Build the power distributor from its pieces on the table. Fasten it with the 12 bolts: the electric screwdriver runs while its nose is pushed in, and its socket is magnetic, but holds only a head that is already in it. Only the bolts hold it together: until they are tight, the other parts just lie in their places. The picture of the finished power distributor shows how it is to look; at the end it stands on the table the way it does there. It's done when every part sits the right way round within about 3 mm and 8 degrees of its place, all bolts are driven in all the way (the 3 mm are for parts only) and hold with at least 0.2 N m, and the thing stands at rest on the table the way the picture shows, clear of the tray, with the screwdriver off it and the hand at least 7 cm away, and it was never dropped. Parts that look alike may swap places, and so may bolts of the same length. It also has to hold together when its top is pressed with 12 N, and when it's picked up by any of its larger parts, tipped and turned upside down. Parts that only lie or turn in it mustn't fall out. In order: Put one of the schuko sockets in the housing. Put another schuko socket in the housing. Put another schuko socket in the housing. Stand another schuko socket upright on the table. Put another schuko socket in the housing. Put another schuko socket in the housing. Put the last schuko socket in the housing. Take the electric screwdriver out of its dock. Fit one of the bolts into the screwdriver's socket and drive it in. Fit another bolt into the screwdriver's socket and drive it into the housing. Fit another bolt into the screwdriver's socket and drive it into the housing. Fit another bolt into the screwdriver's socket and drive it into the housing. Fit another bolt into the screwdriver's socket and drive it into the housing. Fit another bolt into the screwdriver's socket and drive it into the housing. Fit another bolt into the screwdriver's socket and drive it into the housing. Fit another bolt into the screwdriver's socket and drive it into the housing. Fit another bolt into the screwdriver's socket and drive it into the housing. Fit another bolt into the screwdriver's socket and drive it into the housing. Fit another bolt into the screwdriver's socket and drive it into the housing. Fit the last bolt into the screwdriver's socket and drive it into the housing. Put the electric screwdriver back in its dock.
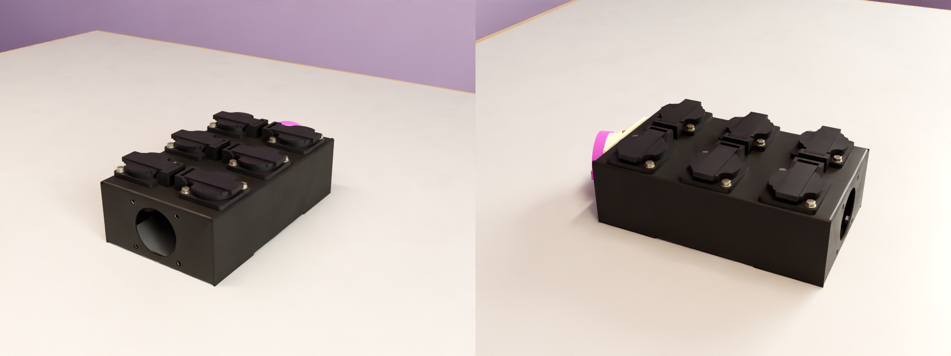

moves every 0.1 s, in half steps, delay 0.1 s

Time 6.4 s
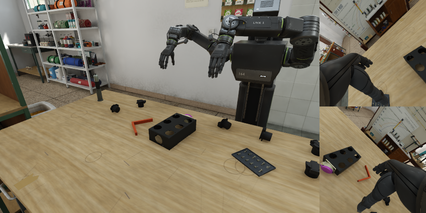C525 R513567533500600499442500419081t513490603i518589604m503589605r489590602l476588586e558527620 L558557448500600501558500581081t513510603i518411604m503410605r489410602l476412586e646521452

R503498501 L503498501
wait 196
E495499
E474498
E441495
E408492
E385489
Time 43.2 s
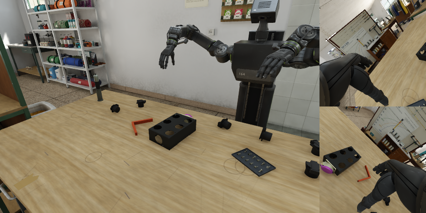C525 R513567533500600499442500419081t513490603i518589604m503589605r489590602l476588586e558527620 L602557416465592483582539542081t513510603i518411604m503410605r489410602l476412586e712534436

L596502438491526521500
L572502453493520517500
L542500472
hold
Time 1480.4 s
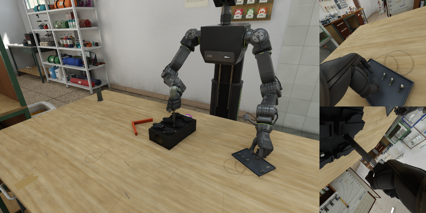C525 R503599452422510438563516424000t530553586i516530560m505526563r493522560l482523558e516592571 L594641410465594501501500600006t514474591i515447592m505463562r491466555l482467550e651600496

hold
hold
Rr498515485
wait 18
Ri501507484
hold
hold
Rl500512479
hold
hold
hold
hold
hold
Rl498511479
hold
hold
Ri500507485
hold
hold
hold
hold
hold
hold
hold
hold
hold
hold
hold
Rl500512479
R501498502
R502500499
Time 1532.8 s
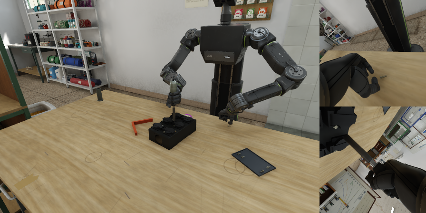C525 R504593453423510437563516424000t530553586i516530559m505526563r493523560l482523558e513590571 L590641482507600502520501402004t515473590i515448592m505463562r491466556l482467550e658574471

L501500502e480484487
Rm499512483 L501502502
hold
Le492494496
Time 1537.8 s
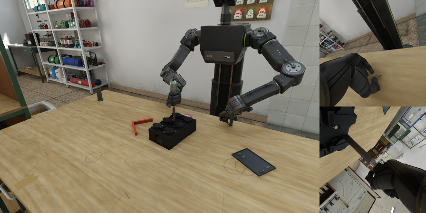C525 R504593453423510437563516424000t530553586i516530559m505526563r493523560l482523558e513589571 L592645482507600502516501401004t515473590i515448592m505463562r491466556l482467550e655569468

Rm499512483 L507510502500502500500
L505508504
L502508503
L502508503
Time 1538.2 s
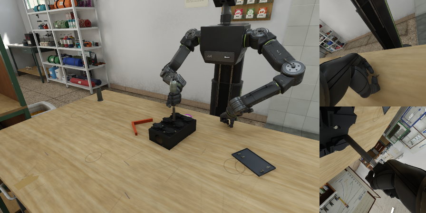C525 R504593453423510437563516424000t530553586i516530559m504526563r493523560l482523558e513590571 L593647482508600502515501401004t515473590i515448592m505463562r491466556l482467550e655569468

L502508503
Rl500512478 L501508502
Rm500512482 L501506502
L501508502
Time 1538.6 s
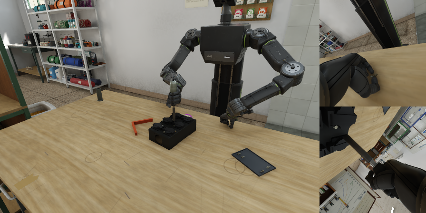C525 R504593453423510437563516424000t530553586i516530559m504526563r493523560l483523558e513590571 L593648482508600502515501401004t515473590i515449592m505463562r491466556l482467550e655569469

L501498502
hold
Rm501512483l499511478
Ri501507487
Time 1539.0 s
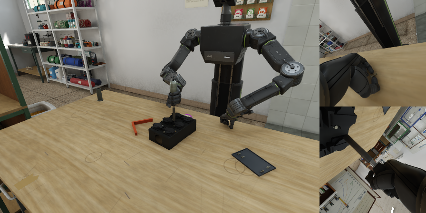C525 R504593453423510437563516424000t530553586i517530559m505526563r493523560l483523558e513590571 L593648482508600502515501401004t515473590i515448592m505463562r491466556l482467550e655569469

Rr499515485
Rl499511478 Li499500500
hold
hold
Ri500508488
hold
Rm499512483l498511478
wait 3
Rr498514485
Rl499512478
hold
hold
Ri499508488
Rl499512478 Li500501500
Rm500512482r498515485
hold
hold
Li500499500
Rm501512483
Lt500497500i500502500
Lt500498499i500503499r500500499
Lt500496498i501505498m500500498r500500498l501499498
L501500504t500495498i501506497m500500497r500500497
hold
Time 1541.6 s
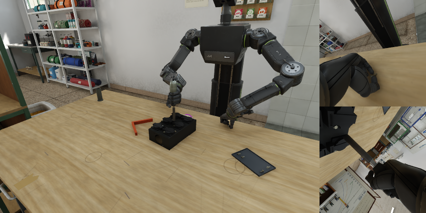C525 R504593453423510437563516424000t530553586i516530559m505526563r493522559l482523558e513590571 L594648482508600502515501401000t515470589i516452591m505464561r491466554l482467549e655569469

Lm500500497r500500498l500500498
Rr498515486 L501500502t500498500i500502500r500500498l500500498
Lm500500497r500500498
Rm500512482l500512478 Lr500500498l500500498
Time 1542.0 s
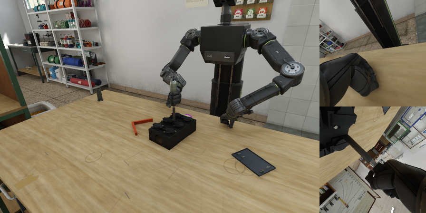C525 R504593453423510437563516424000t530553586i516530559m505526563r493522559l482523558e513590571 L594648482507600502515501401000t515467589i516454590m505464557r491466552l482466546e655570469

Lt500499500i500501500m500500498r500500498
L500502503t500498500i500502500m500499499r500499498l500499499
Ri500507488 L500500503t501497499i501503499m500499499l500499499
Lm500499498r500499498l500499499
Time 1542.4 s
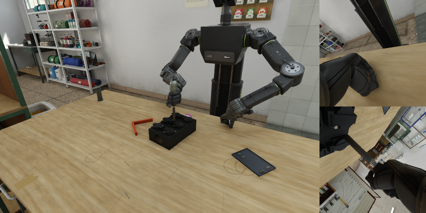C525 R504593453423510437563516424000t530553586i516530559m505526563r493523560l483523559e513590571 L594648482507600502515501401000t515467589i516455590m505463555r492465549l482466545e655570469

Lt500496499i500504499l500499499
Lr500499498
Rm499512483l499511478 Ll500500499
hold
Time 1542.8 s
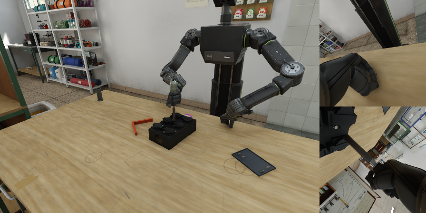C525 R504593453423510437563516424000t530553586i517530559m505526563r493523560l483523559e513590571 L594648483508600502515501401000t515467590i516455591m505462553r492464548l482465544e655570469

Lt501496498i501503498
Rl499511478
Lm500500499
Le517554532
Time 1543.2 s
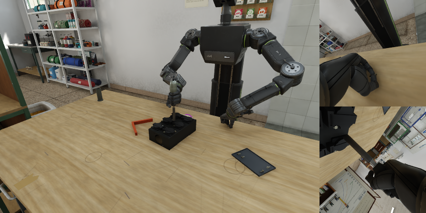C525 R504593453423510437563516424000t530553586i517530559m504526563r493523560l482523558e513590571 L593648482508600502515501401000t515467589i516455590m505462553r492464547l482465543e655570469

Lt500496498
Rm500512482r498514485
hold
L501500502497500500500i500503499
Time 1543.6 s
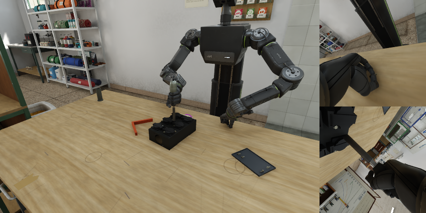C525 R504593453423510437563516424000t530553586i517530559m504526563r493523559l482523558e513590571 L593648483507600502515501401000t515467589i516455590m505462552r492464547l482465543e657576473

Rm501512483 L501498502t500497499m500500501
L503494500t500498499i500502499e496490495
L501490502m500500502r500500501l500500501
L498486501i500502499e494480489
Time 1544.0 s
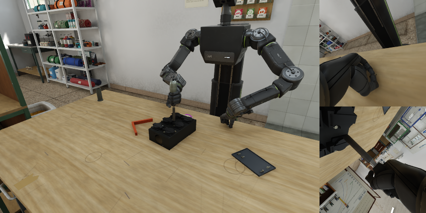C525 R504593453423510437563516424000t530553586i517530559m505526563r493523559l482523558e513590571 L594648482508600501515500401000t515467589i516455591m505462553r492464547l482465543e657575472

Rr499515485 L491480502t500499499m500500502r500501502e488478484
L484474502l501501501e481474482
Rl498511478 L480472500l501501501
L480472500m500500501r500500501e480480487
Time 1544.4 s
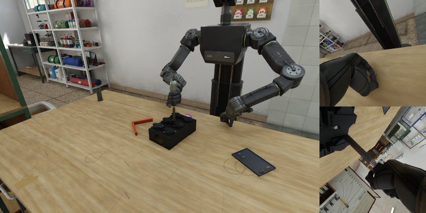C525 R504593453423510437563516424000t530553586i517530559m505526563r493523559l482523558e513590571 L592645482507600501515500401000t514467589i516455591m505463555r492465549l482466544e656571470

Ll500500501
hold
Rm500512483l499512478 Lm500500501
hold
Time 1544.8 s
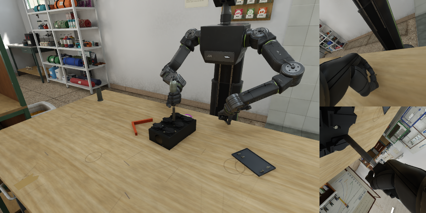C525 R504593453423510437563516424000t530553586i517530559m505526563r493523559l482523558e513590571 L590642482508600501515500401000t514467589i516455591m505463556r492465550l482466545e654569469

L501498502
hold
Rm499512482l499512478
Lt501499500
hold
Rr498514485 Lr500500501
hold
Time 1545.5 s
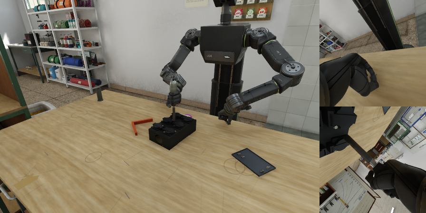C525 R504593453423510437563516424000t530553586i517530559m504526563r493523559l482523558e513589571 L590642482508600501515500401000t515467589i516455591m505463556r492465550l482466545e654569469

hold
Ri499508488
Rm500512483
hold
Rl500512478
hold
Rm501512483
hold
hold
Rl499511478
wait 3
Rr498515486
hold
Rl499511478 Lt499499500
hold
Rm500512482
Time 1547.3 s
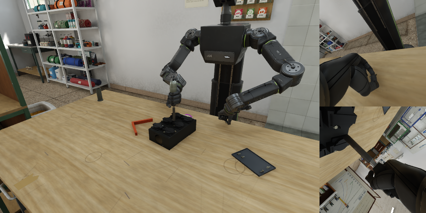C525 R504593453423510437563516424000t530553586i516530559m505526563r493523560l482523558e513589571 L590642482508600501515500401000t515467590i516455591m505463556r492465551l482466545e654569469

hold
hold
hold
Lt501498499
hold
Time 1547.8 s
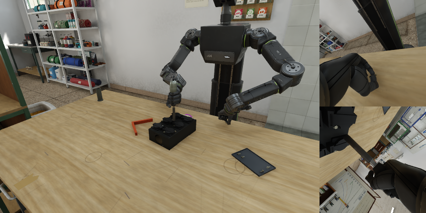C525 R504593453423510437563516424000t530553586i516530559m505526563r493523560l482523558e513590571 L590642482508600501515500401000t514467590i516455591m505463556r492465551l482466545e654569469

Ri500507488
Rm499512483
hold
Lt500499500
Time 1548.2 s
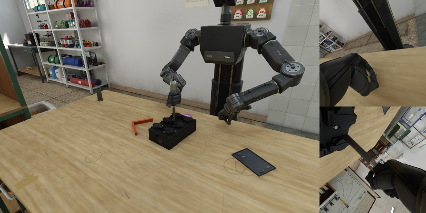C525 R504593453423510437563516424000t530553586i517530559m504526563r493523560l482523558e513590571 L590642482508600501515500401000t515467590i516455591m505463556r492465551l482466545e654569469

hold
hold
hold
Rm500512482r498514485
